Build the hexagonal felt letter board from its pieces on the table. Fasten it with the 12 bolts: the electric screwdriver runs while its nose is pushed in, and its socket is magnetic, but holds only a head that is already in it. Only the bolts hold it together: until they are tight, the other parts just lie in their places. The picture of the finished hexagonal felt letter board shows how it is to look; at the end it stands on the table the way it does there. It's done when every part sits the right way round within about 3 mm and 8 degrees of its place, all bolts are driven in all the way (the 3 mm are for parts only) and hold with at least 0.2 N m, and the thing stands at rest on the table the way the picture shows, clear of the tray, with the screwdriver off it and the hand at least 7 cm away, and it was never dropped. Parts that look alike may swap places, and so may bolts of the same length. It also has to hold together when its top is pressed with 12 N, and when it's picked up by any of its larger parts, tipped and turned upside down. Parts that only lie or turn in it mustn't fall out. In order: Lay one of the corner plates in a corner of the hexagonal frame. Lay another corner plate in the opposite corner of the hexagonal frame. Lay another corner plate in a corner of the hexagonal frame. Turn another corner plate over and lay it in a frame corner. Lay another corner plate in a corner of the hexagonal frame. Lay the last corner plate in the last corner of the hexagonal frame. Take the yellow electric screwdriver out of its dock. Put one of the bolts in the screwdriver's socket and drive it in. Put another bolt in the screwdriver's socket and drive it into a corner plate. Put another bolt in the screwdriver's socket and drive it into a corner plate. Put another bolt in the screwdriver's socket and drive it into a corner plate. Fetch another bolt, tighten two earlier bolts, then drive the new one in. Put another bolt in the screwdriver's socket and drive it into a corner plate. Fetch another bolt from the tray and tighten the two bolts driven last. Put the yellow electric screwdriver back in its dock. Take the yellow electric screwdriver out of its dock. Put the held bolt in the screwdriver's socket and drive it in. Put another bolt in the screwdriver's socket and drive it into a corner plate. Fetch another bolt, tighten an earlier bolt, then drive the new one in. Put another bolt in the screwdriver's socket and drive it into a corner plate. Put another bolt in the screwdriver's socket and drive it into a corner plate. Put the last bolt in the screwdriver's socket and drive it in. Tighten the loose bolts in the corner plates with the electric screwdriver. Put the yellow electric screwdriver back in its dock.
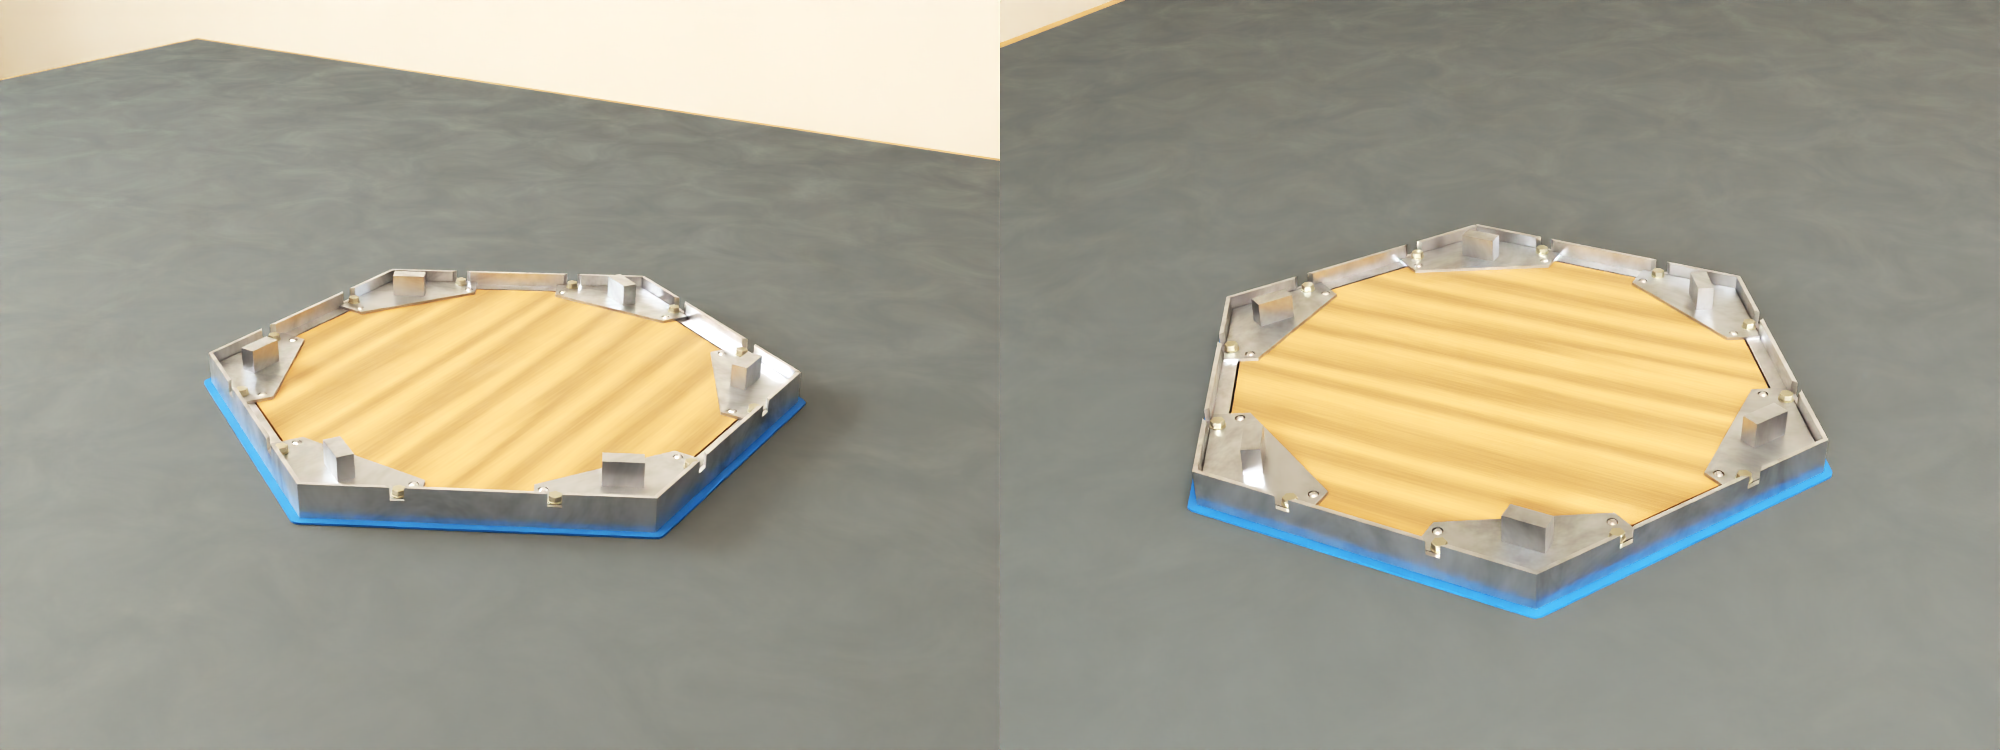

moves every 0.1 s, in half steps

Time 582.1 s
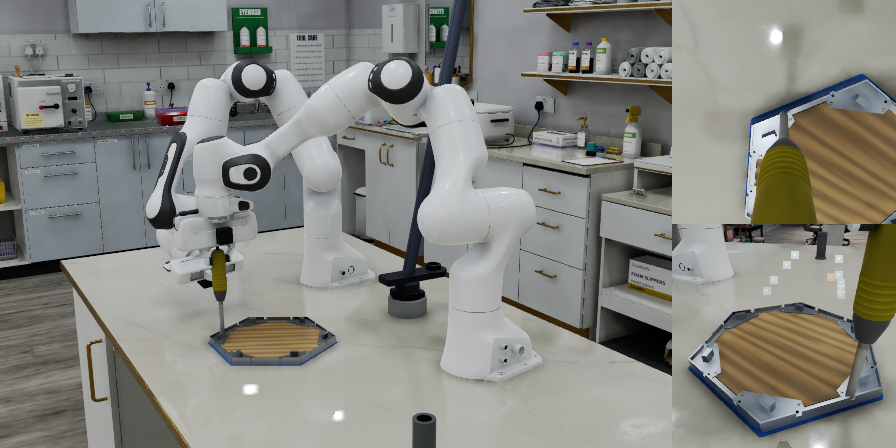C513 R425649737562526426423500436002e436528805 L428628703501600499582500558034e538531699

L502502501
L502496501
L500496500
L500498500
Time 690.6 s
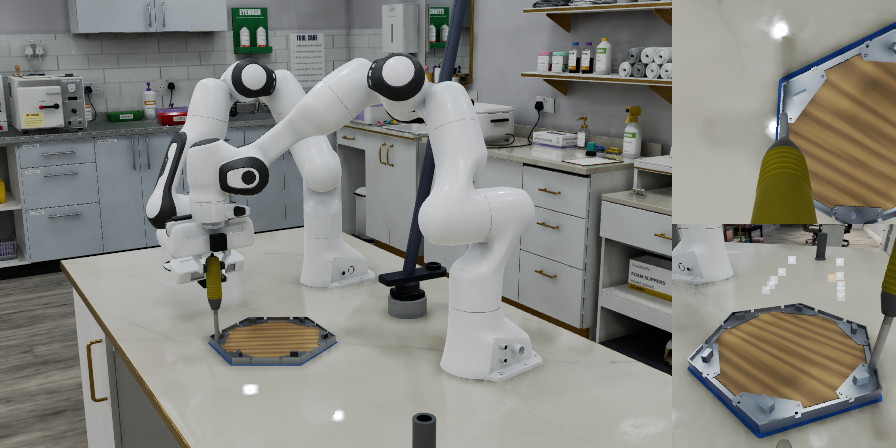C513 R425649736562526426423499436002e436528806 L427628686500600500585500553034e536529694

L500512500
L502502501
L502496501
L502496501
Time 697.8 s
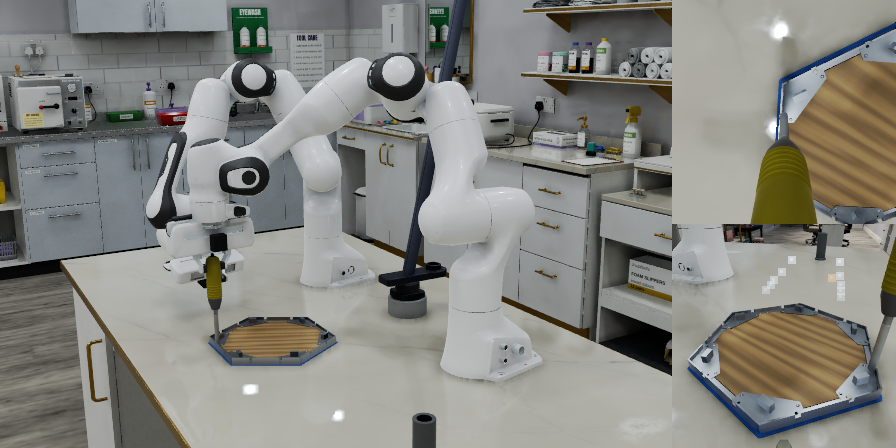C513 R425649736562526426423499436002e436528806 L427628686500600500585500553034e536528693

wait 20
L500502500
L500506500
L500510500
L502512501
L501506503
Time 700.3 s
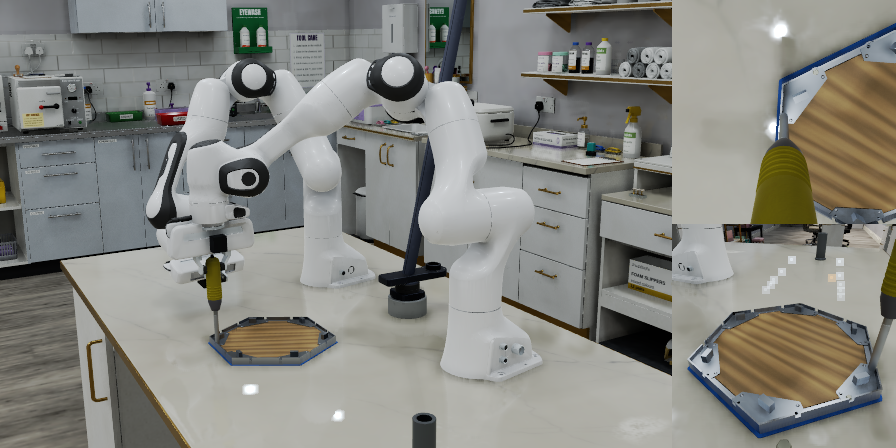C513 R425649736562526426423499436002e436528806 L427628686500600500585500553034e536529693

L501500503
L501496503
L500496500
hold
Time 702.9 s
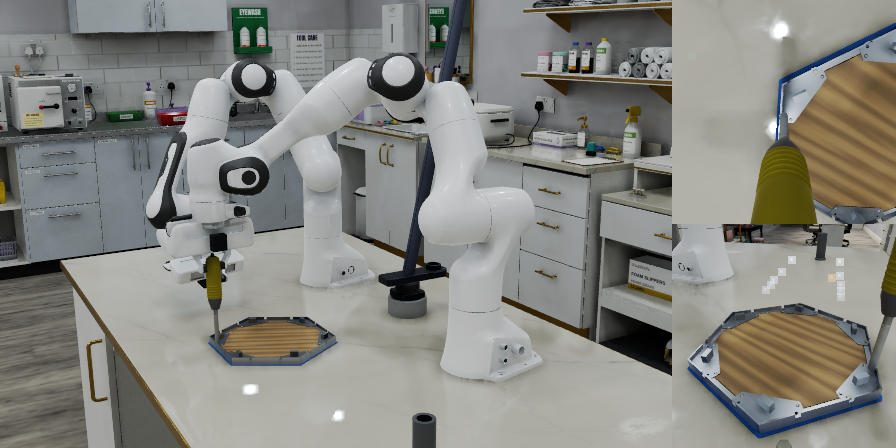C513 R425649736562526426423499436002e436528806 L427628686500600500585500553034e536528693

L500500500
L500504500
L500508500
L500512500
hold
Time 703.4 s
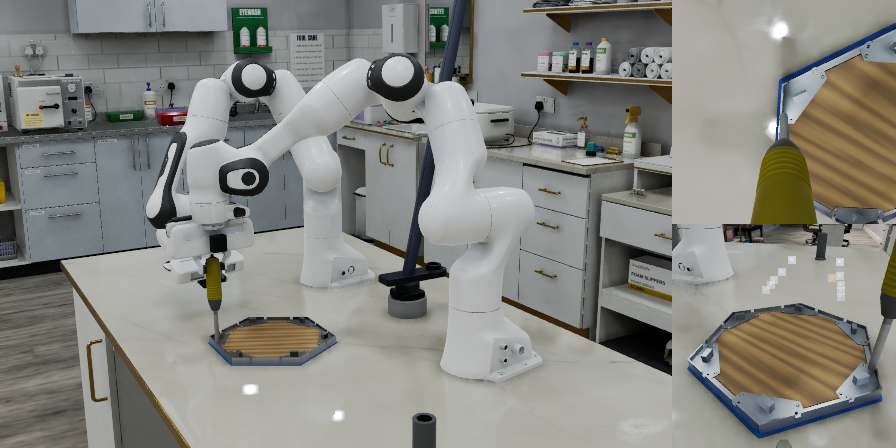C513 R425649736562526426423499436002e436528806 L427628686500600500585500553034e536529694

L502506501
L502500501
L502496501
L502496501
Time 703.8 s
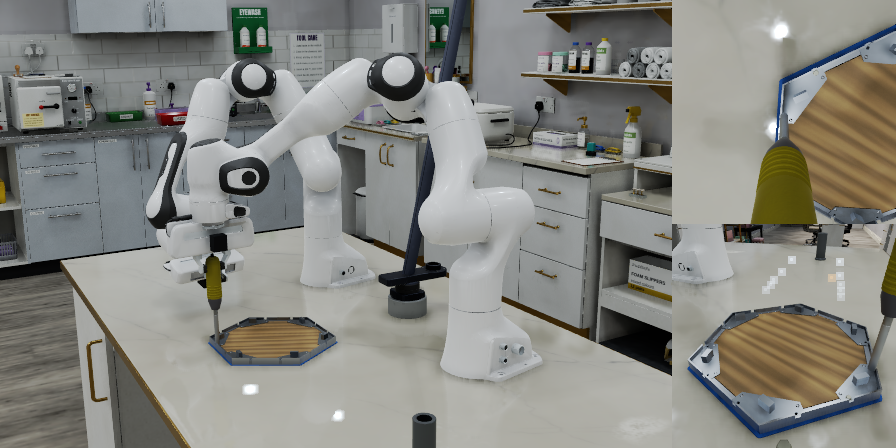C513 R425649736562526426423499436002e436528806 L427628686500600500585500553034e536528693

hold
L500498500
hold
hold
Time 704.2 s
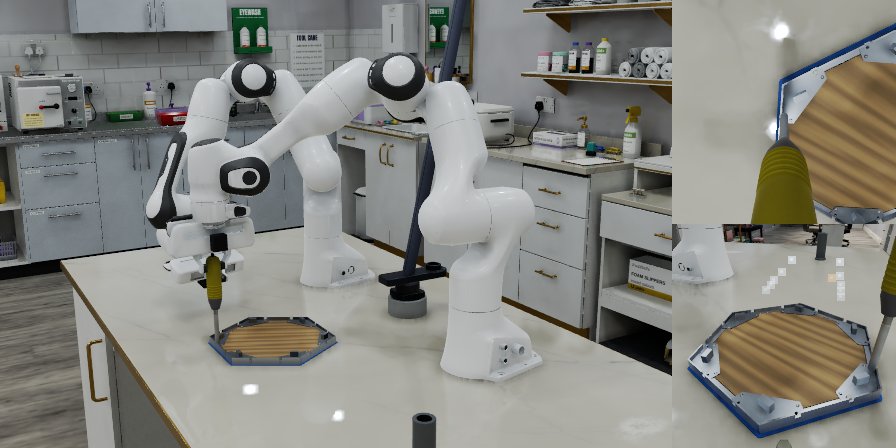C513 R425649736562526426423499436002e436528806 L427628686500600500585500553034e536528693

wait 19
L500502500
L500504500
L500508500
L500512500
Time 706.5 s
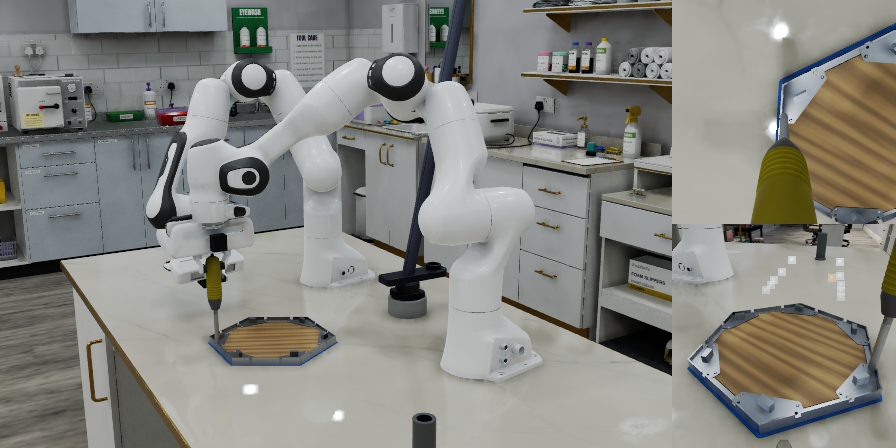C513 R425649736562526426423499436002e436528806 L427628686500600500585500553034e536529694

hold
L502504501
L502498501
L502496501
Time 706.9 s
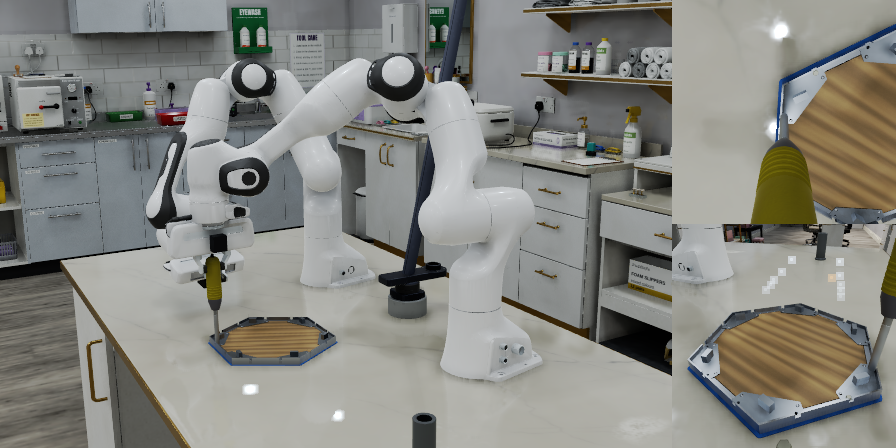C513 R425649736562526426423499436002e436528806 L427628686500600500585500553034e536529694

hold
L500498500
hold
hold
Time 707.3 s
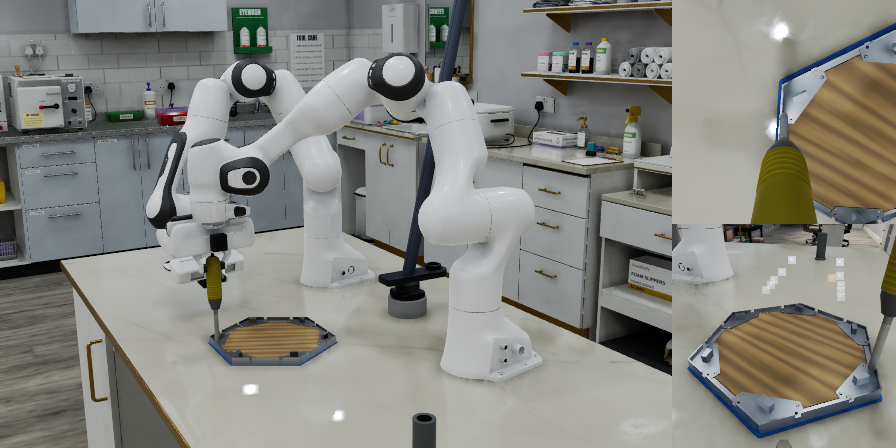C513 R425649736562526426423499436002e436528806 L427628686500600500585500553034e536528693

hold
hold
hold
hold
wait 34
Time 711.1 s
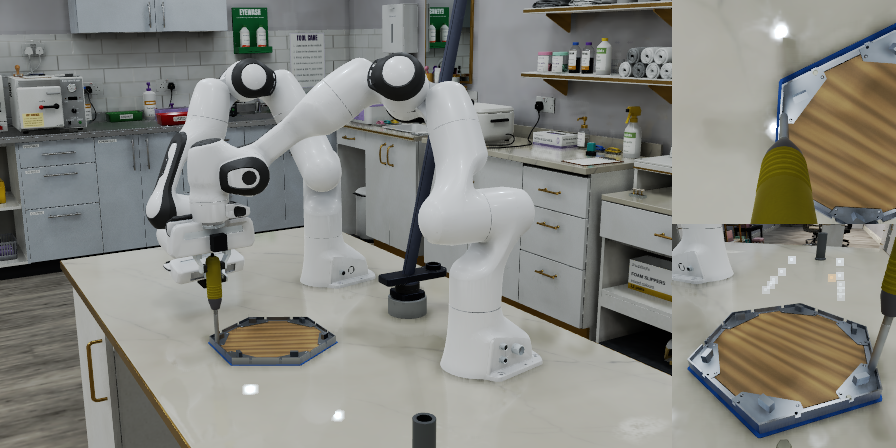C513 R425649736562526426423499436002e436528806 L427628686500600500585500553034e536528693

hold
hold
hold
hold
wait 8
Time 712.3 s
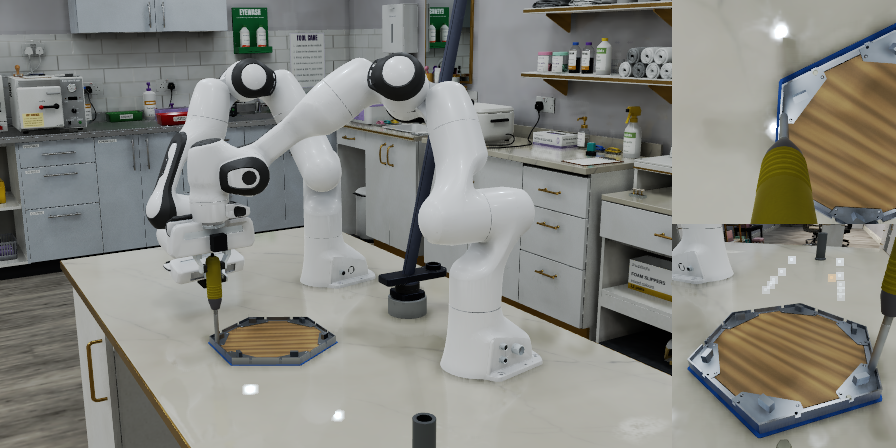C513 R425649736562526426423499436002e436528806 L427628686500600500585500553034e536528693

hold
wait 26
L500496500
L500490500
L500482500
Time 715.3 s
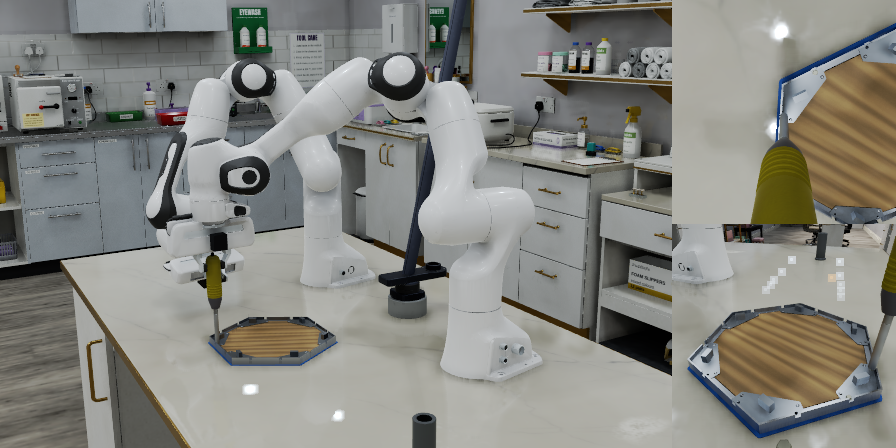C513 R425649736562526426423499436002e436528806 L427627686500600500585500553034e536528693

L499474502
L498472504
L498474504
L499480502498500499500
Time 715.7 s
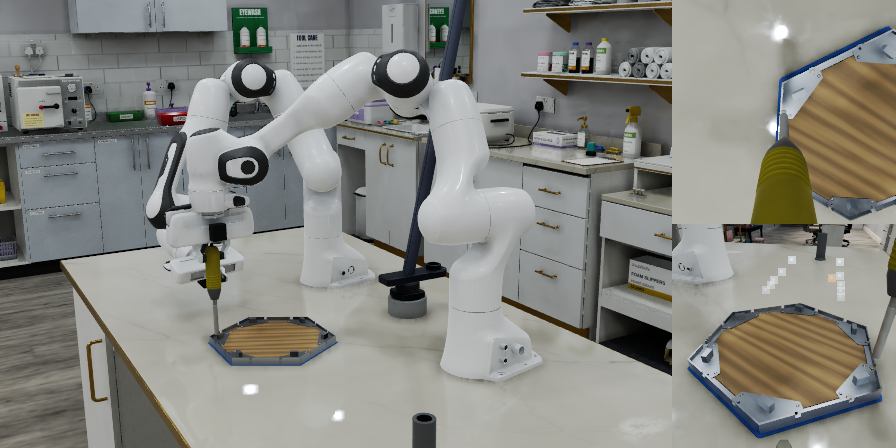C513 R425649736562526426423499436002e436528806 L427622687500600500585500553034e538526692

L499486502
Le500496491
hold
hold
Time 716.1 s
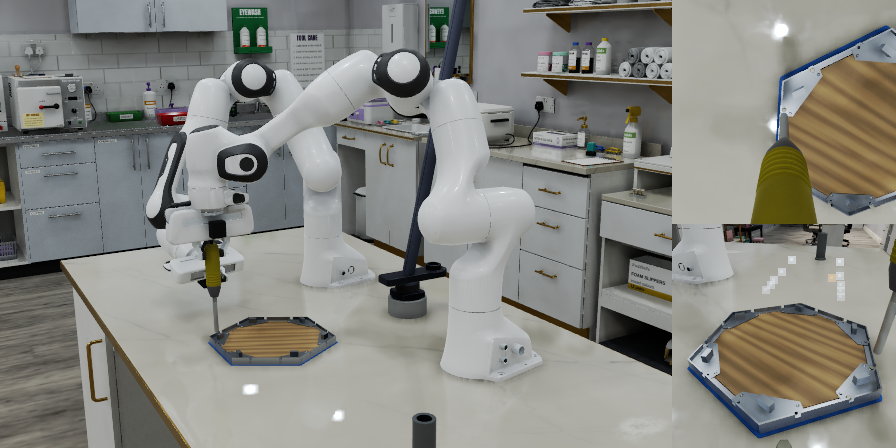C513 R425649736562526426423499436002e436528806 L427620687500600499585500553034e538526691

L500498500
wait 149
L499498506500498500500
L499498515500496500500
L502498532500494500500
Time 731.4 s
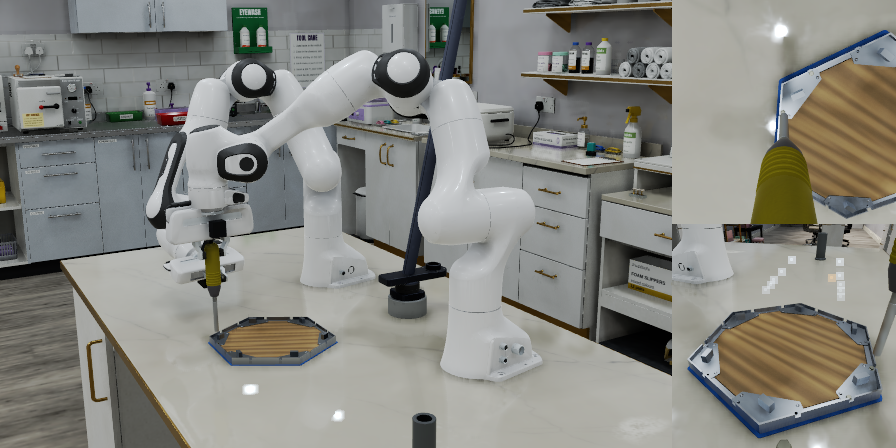C513 R425649736562526426423499436002e436528806 L427620689500600499584500554034e538526691

L502498546502490501500
L502498555502488501500
L502498555500488500500
L502498546500490500500
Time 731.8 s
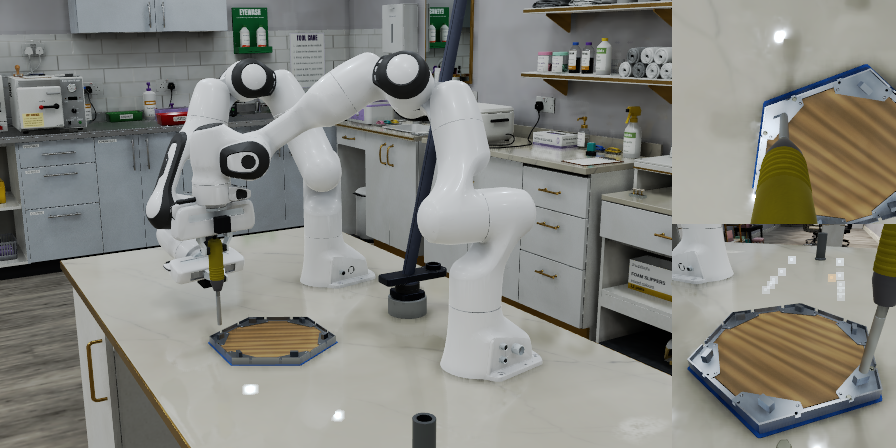C513 R425649736562526426423499436002e436528806 L427620699500600500579500561034e539528695

L500498531502492501500
L499498515
L499498506
hold
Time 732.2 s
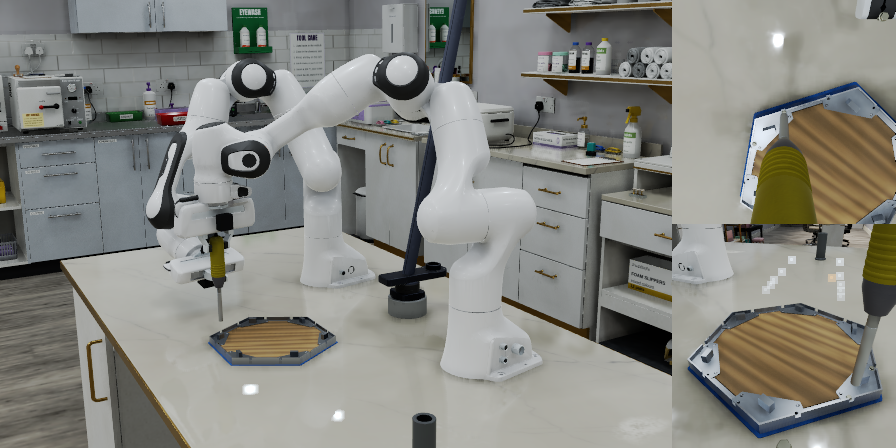C513 R425649736562526426423499436002e436528806 L427620704499600501577500564034e540529697

hold
hold
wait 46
L501502498
L504510496
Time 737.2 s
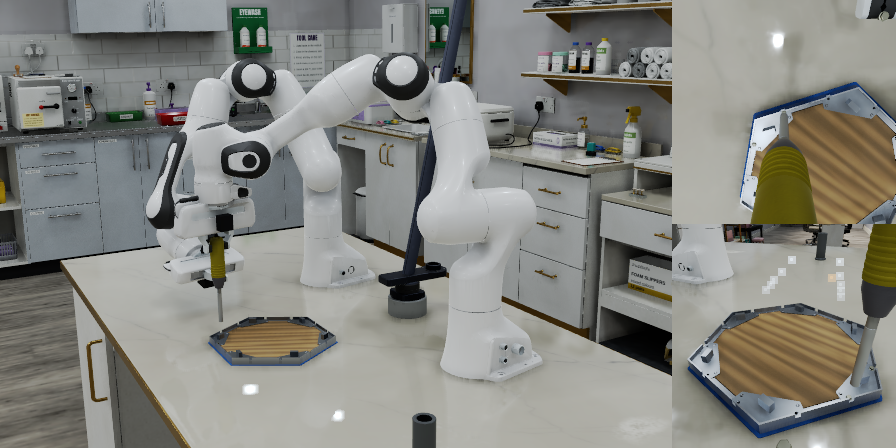C513 R425649736562526426423499436002e436528806 L427621704499600501577500564034e540529697

L504516496
L504516497
L501516498
L500514500
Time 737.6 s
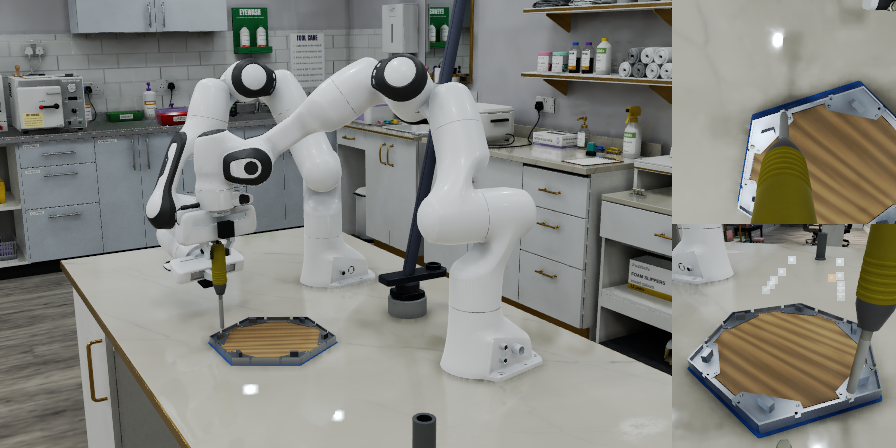C513 R425649736562526426423499436002e436528806 L428625703500600501577500564034e539529698

L500510500
L500506500
L498504499
L500502500
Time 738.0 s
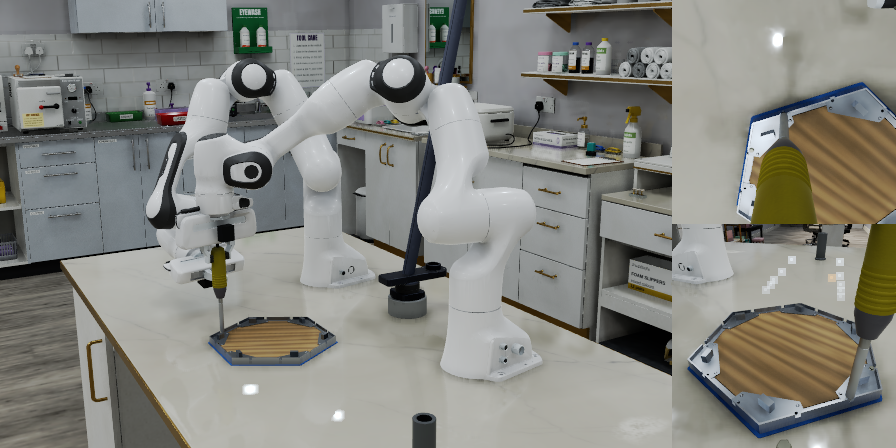C513 R425649736562526426423499436002e436528806 L428627703499600501577500564034e539530698

L500500500
L500500500
L500502500
hold
L500502500
L500504500
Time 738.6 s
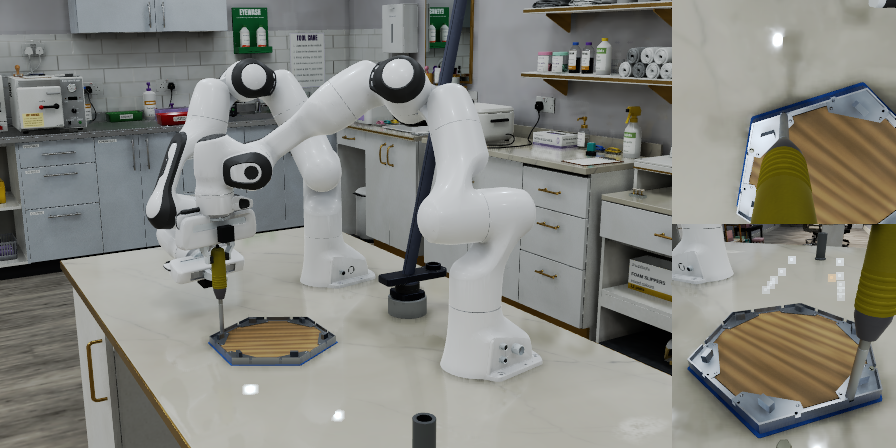C513 R425649736562526426423499436002e436528806 L428627703500600501577500564034e538531699

hold
hold
hold
hold
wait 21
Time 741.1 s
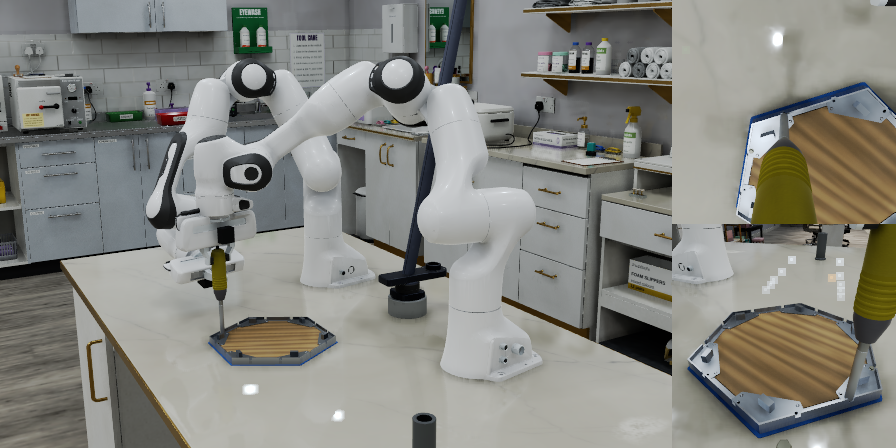C513 R425649736562526426423499436002e436528806 L428628703500600501577500564034e538531699

L500498500
L500494500
L500488500
hold
L500494500
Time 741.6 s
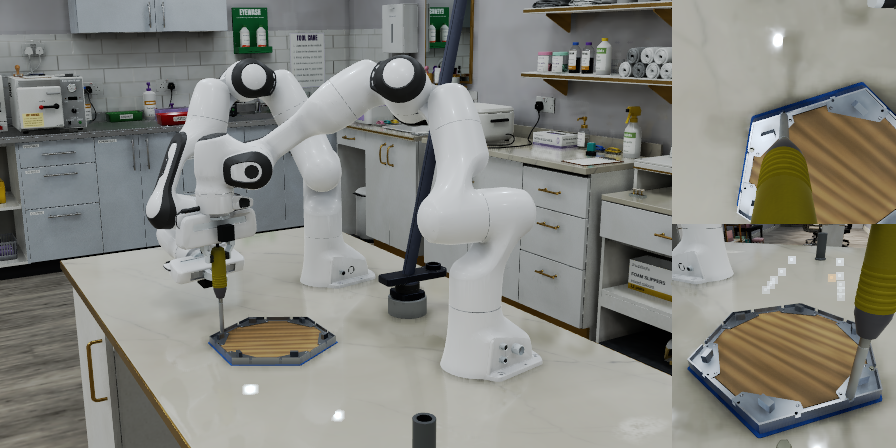C513 R425649736562526426423499436002e436528806 L428626703499600501577500564034e539530698

hold
L500502500
L500502500
L500502500
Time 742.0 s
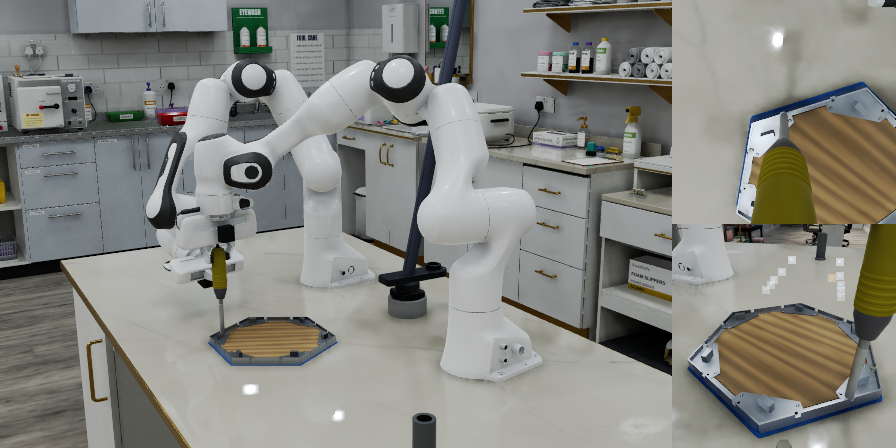C513 R425649736562526426423499436002e436528806 L428627703499600501577500564034e539530699

L500500500
L500500500
L500500500
L500502500
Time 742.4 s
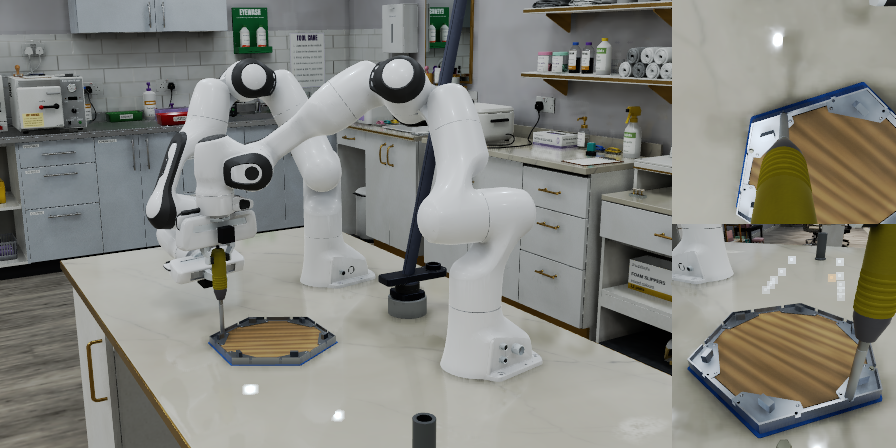C513 R425649736562526426423499436002e436528806 L428627703499600501577500564034e538531699

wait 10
L500502500
L500504500
L502508501
L502512501
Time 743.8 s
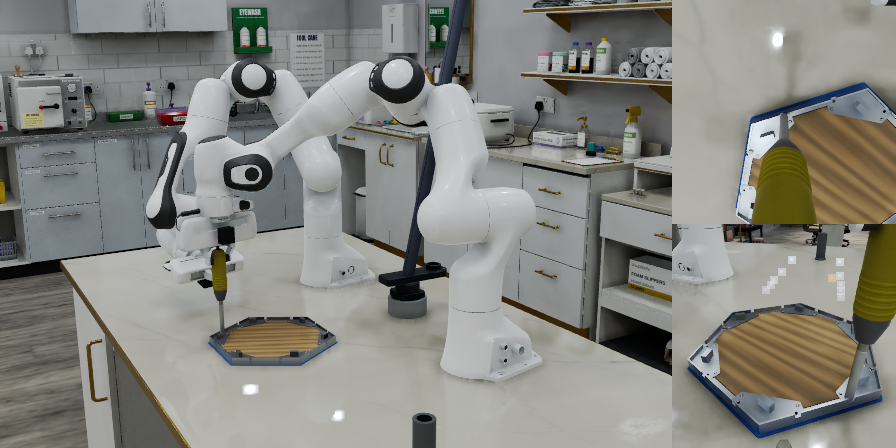C513 R425649736562526426423499436002e436528806 L428628703499600501577500564034e538531699

L500504500
L500496500
L500496500
hold
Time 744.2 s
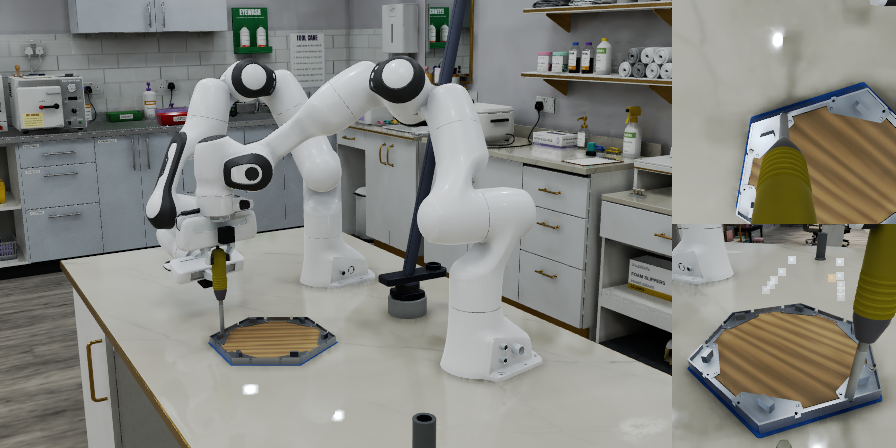C513 R425649736562526426423499436002e436528806 L428628703499600501577500564034e538531699

L500498500
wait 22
L500500500
L500502500
L500506500
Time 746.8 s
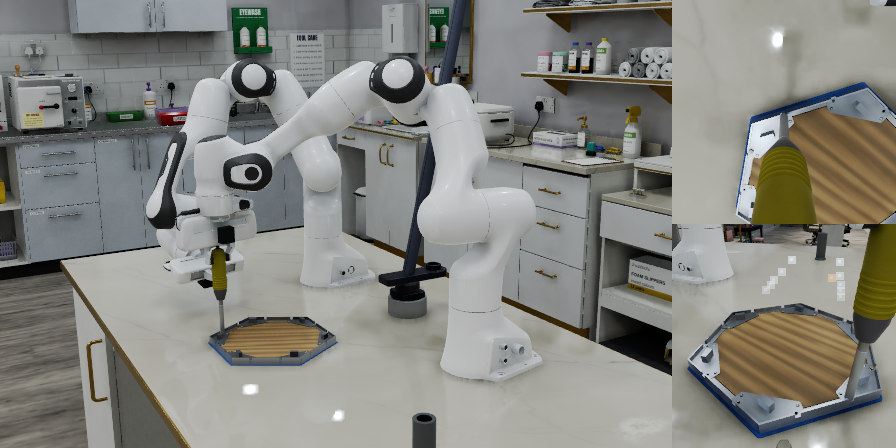C513 R425649736562526426423499436002e436528806 L428628703500600501577500564034e538531699

L502510501
L502510501
L502504501
L500500500
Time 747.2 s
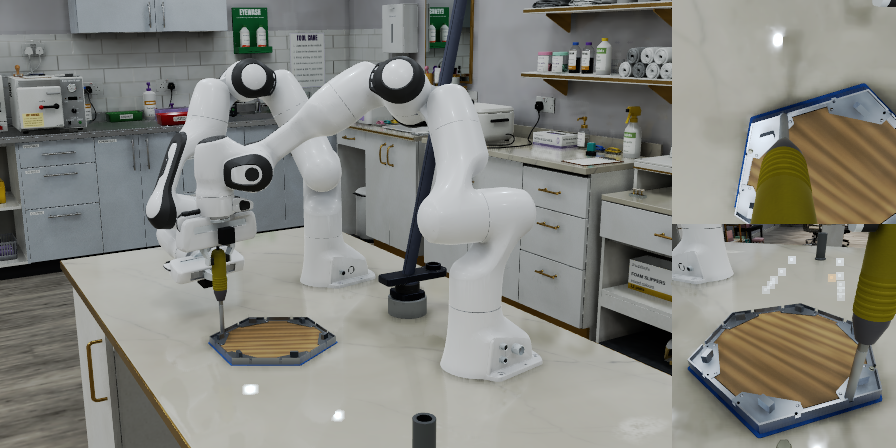C513 R425649736562526426423499436002e436528806 L428628703499600501577500564034e538531699

L500498500
L500498500500500500500
hold
hold
L500498500
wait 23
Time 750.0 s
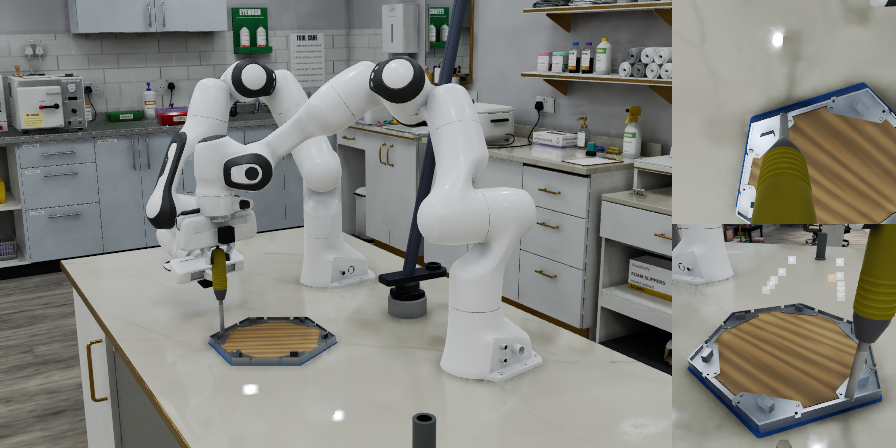C513 R425649736562526426423499436002e436528806 L428628703499600501577500564034e538531699

hold
hold
hold
hold
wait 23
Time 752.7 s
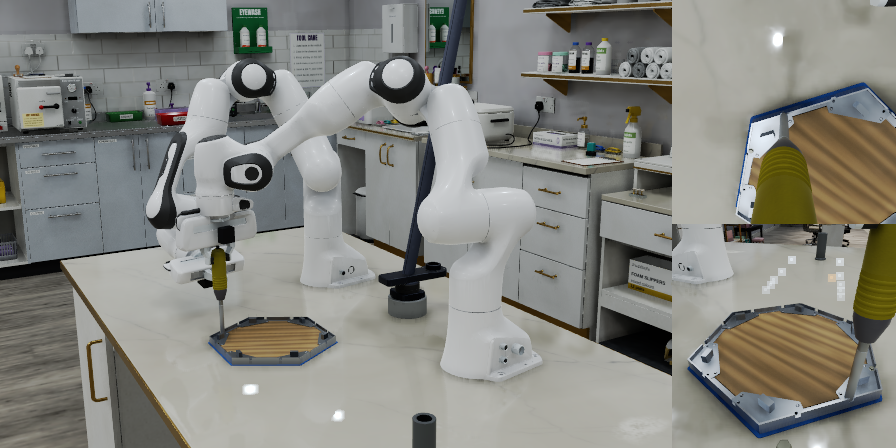C513 R425649736562526426423499436002e436528806 L428628703499600501577500564034e538531699

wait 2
L500496500
L500492500
L499486502
L499476502
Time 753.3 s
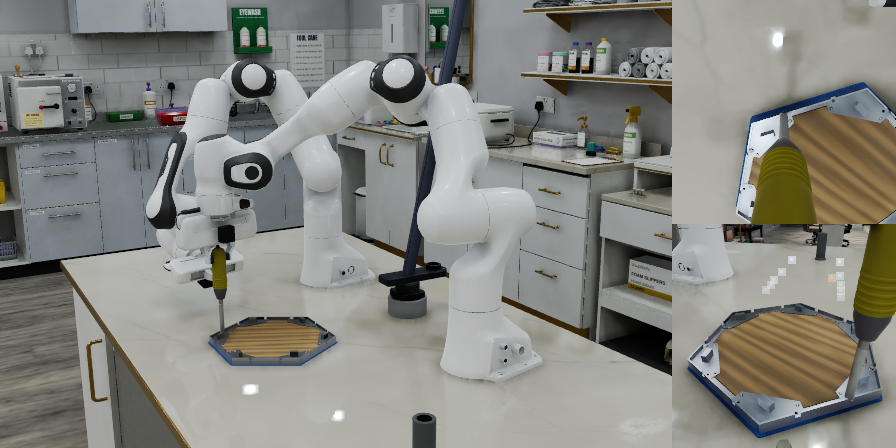C513 R425649736562526426423499436002e436528806 L428627703499600501577500564034e539531699

L499472502
L497474501
L499478502
L499484502
